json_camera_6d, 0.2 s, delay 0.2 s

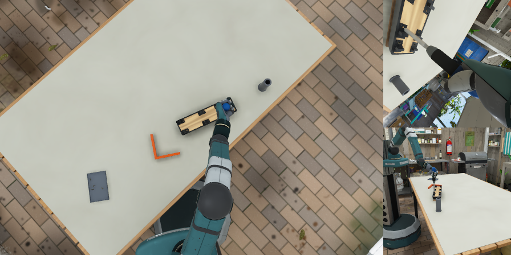R 196 -117 1177, 77 -53 34, -63 -70 34, 0, tips 36 63 103, 20 35 71, 5 36 69. Base. Camera 1386, 1 -11 -99
{"arm": {"position": [0.196, -0.117, 1.177], "rotation": [-0.059, 0.480, 0.875, -0.631, -0.697, 0.341], "gripper": 0.000, "thumb": [0.036, 0.063, 0.103], "index": [0.020, 0.035, 0.071], "middle": [0.005, 0.036, 0.069]}, "base": [0.000, 0.000, 0.000]}

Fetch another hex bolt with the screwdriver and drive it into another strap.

{"arm": {"position": [0.192, -0.119, 1.184], "rotation": [-0.063, 0.483, 0.873, -0.633, -0.696, 0.339], "gripper": 0.000, "thumb": [0.034, 0.065, 0.101], "index": [0.022, 0.045, 0.058], "middle": [0.006, 0.045, 0.054]}, "base": [0.000, 0.000, 0.000]}
